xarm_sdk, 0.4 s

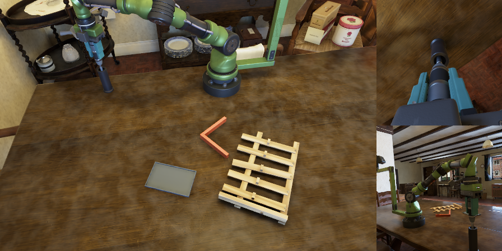R -59 -504 946, -2 -2 -100, -50 -87 3, 29. Camera 884 -242 1508, -66 6 -74, 14 99 -4
arm.set_servo_cartesian([-58.6, -504.1, 946.4, 178.5, 0.2, -29.9])
arm.set_gripper_position(266)

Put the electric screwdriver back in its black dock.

arm.set_servo_cartesian([-59.2, -504.2, 937.2, 178.6, 0.2, -29.7])
arm.set_gripper_position(0)
